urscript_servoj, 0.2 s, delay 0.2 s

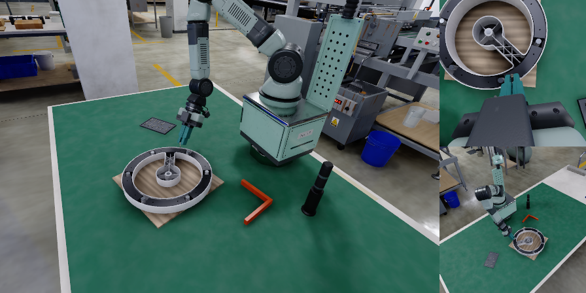R joints 50 51 16 137 -43 -26 -28, 352 -152 75, 48 24 -84, 48 -88 2, 6. Camera 659 572 616, -45 -68 -58, -85 52 6
servoj([0.8756, 0.8882, 0.2715, 2.3958, -0.7495, -0.4609, -0.4970])
rq_move(239)

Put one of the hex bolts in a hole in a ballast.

servoj([0.8690, 0.9020, 0.2634, 2.3903, -0.7446, -0.4701, -0.5049])
rq_move(254)
